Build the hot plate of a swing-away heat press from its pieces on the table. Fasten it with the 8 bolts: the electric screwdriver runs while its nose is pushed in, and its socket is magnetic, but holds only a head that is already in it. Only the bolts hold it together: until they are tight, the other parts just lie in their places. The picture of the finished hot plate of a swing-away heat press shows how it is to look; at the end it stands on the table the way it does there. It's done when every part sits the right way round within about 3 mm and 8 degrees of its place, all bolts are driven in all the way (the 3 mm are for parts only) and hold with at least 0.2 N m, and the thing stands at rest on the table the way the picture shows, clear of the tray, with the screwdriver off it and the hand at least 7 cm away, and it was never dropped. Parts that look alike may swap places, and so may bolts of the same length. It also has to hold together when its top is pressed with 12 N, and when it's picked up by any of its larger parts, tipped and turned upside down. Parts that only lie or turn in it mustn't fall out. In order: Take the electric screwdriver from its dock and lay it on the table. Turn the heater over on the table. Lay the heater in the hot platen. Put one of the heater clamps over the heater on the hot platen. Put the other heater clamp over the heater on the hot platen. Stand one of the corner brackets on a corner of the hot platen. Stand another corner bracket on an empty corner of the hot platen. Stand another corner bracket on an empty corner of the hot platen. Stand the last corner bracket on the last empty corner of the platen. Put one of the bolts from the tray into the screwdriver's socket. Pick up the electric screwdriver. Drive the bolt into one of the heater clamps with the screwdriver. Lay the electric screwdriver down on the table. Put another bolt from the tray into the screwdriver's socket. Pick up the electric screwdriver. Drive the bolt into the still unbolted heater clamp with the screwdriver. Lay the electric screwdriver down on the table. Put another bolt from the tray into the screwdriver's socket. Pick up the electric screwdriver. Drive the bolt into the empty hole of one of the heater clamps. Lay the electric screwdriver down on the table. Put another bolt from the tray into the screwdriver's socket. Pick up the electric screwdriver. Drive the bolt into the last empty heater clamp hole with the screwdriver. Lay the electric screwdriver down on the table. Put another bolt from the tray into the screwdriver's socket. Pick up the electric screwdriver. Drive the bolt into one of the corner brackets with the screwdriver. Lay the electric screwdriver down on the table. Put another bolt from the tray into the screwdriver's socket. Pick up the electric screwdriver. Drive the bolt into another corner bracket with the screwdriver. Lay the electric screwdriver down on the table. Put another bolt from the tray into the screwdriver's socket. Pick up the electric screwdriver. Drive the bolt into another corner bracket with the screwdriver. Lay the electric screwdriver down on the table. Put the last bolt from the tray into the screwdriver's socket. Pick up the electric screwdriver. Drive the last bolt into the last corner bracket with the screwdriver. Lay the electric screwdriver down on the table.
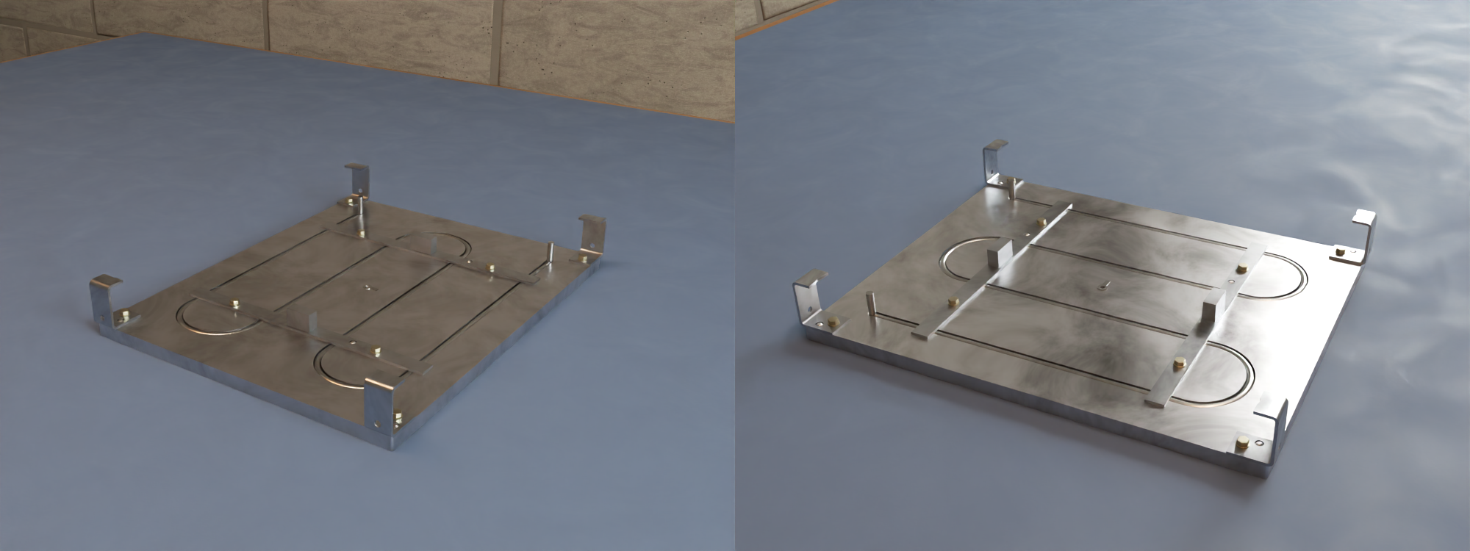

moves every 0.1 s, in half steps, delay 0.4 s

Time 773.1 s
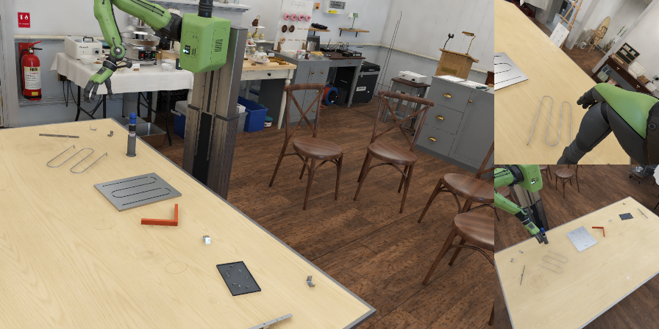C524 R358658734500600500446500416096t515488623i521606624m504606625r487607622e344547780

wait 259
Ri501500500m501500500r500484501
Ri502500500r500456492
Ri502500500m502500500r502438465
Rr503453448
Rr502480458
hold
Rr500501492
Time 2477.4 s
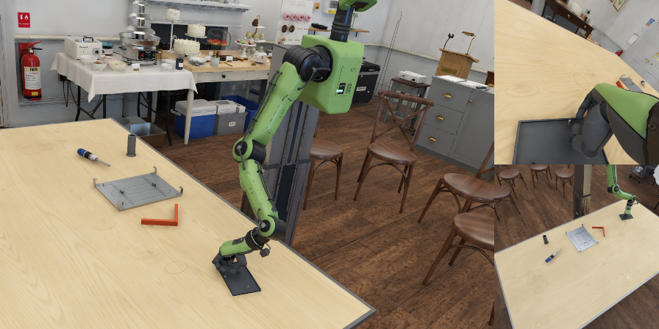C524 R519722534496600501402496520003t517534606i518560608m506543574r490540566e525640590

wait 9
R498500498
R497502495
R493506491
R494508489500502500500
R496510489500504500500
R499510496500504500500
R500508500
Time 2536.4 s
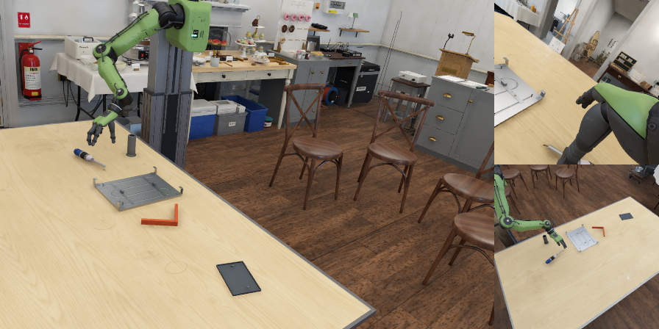C524 R373691693497598482443484419096t515488623i524605624m506606625r490540566e349617777

hold
hold
hold
hold
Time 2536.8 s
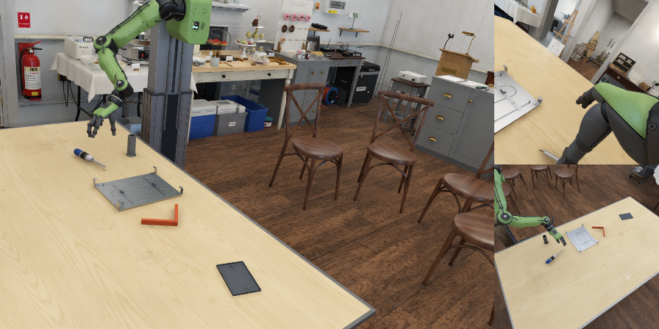C524 R373683693497599483443485419096t515488623i524605624m506606625r490540566e351608777

hold
R495504503t500506501i500493501m500493500
R484516509504500501500t500512501i500488501m500487500
R471532517506500501500t500513501i500489500m500487500
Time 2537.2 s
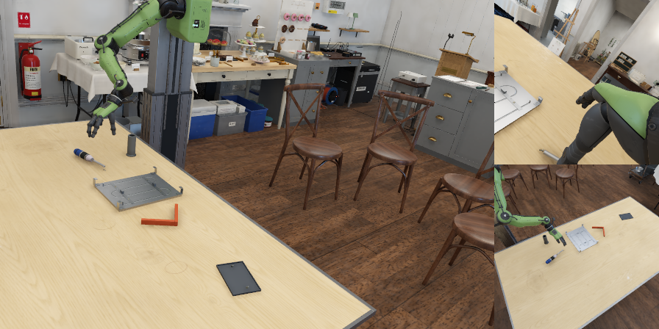C524 R373683693498599483443485419096t515488623i524605624m506606625r490540566e351608778

R457546525508502501500t500513500m500488500
R446556531510502502500t500512500i500492499m500489500
R441558539510502502500t500506500i500496500m500495500
R440558542510502502500t500504500i500495500m501496500
R440556542508502499500t500503500i500499500
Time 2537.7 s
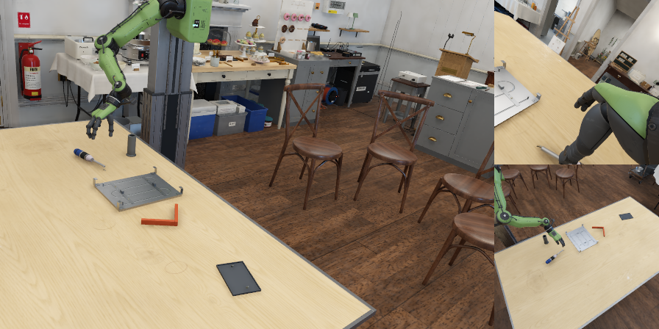C524 R370687695497599485443486419080t515499624i524593626m506594625r490540566e351608779

R447554540508504499500t500513499i500494500m500494499r500500499
R460544534506504499500t501525497i499488500m499488498r500500497
R476528524504502499500t500497500i500498500m500501500r500500501
R488514512m500505501
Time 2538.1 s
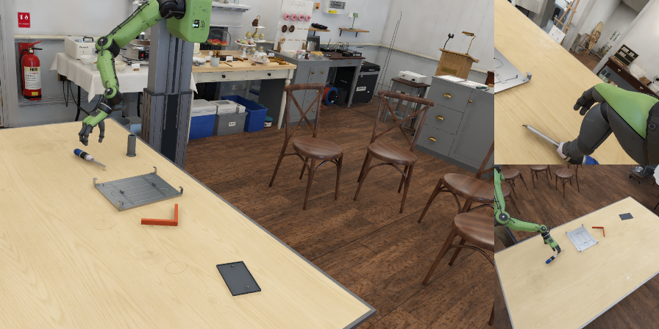C524 R358699703496600492442491419063t515509624i524587625m506585625r490540566e351610783

Rr500500502
R500498500
hold
hold
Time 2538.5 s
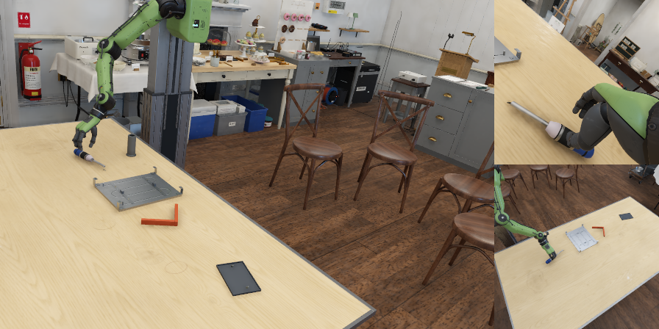C524 R349708710497600496441495420038t516525623i523578626m506577624r490540564e352613786

hold
hold
hold
hold
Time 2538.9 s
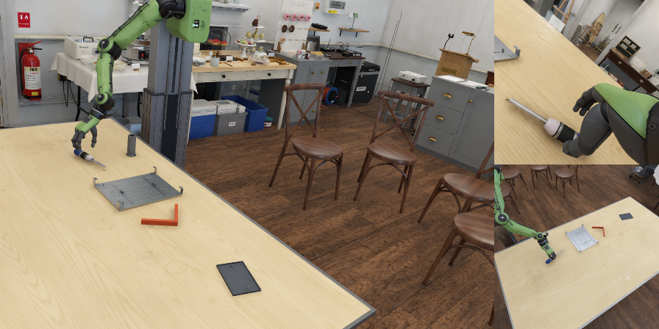C524 R349709711497600497441495420058t515510624i524583625m506583625r490540566e352613786

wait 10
R500506500
R500518500502500498500
R500530500
R500540500503500496500
R500540500
R500532498502500498500
R500522498
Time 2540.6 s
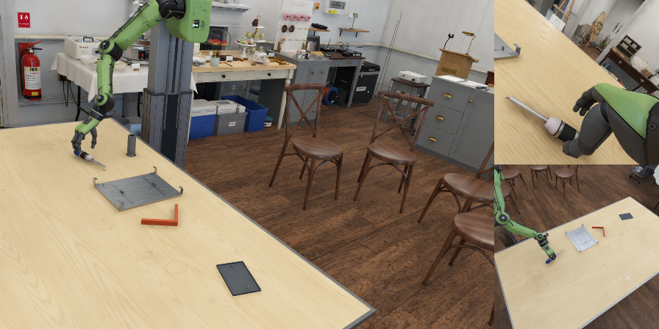C524 R349711711497600497441496420058t515510624i524583625m506583625r490540566e353614786

R500518500502500500500
R500512500
R500504500500500500500
hold
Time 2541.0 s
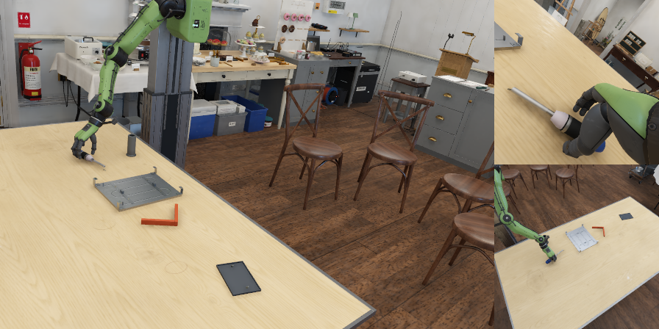C524 R349719711499600499441499419058t515510624i524583625m506583625r490540566e360619784

R500498500
hold
hold
Rt500506500i500495500m500495500
